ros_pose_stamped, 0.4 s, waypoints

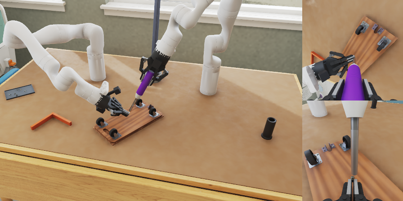R 434 -48 62, -26 72 -65, 94 34 0, 2. L 396 56 237, 17 -45 -88, 3 89 -45, 36. Camera 1430 303 868, -80 -18 -57, -22 98 0
right_pose: {position: {x: 0.4344, y: -0.0484, z: 0.0625}, orientation: {x: -0.520, y: -0.743, z: -0.242, w: 0.345}}
right_gripper: {position: 0.0018}
left_pose: {position: {x: 0.3964, y: 0.0563, z: 0.2372}, orientation: {x: -0.003, y: 0.969, z: -0.232, w: 0.087}}
left_gripper: {position: 0.0357}

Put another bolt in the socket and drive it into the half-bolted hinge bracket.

right_pose: {position: {x: 0.4344, y: -0.0483, z: 0.0625}, orientation: {x: -0.520, y: -0.743, z: -0.242, w: 0.345}}
right_gripper: {position: 0.0000}
left_pose: {position: {x: 0.3951, y: 0.0521, z: 0.2267}, orientation: {x: -0.003, y: 0.970, z: -0.230, w: 0.086}}
left_gripper: {position: 0.0268}
